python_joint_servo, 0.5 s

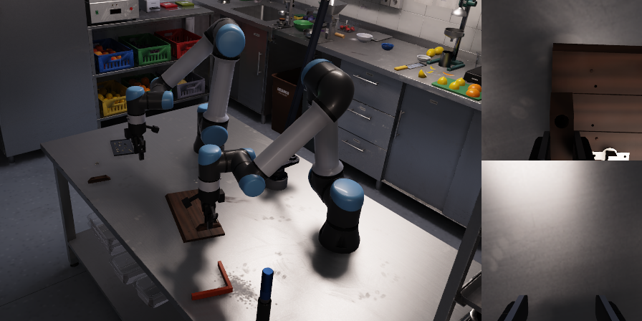R joints -28 -7 141 133 87 -19, 419 -448 833, 1 5 -100, 17 98 5, 63. L joints 21 11 122 133 90 5, 444 127 829, -1 0 -100, -28 -96 0, 19. Camera 1267 1269 1892, -56 -67 -50, -79 62 5
right.servo_j([-0.494, -0.123, 2.454, 2.319, 1.524, -0.326])
right.gripper.move(0.063)
left.servo_j([0.368, 0.196, 2.138, 2.328, 1.568, 0.087])
left.gripper.move(0.019)

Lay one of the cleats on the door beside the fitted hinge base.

right.servo_j([-0.841, -0.150, 2.469, 2.291, 1.535, -1.069])
left.servo_j([0.442, 0.302, 2.066, 2.368, 1.564, 0.128])
left.gripper.move(0.000)
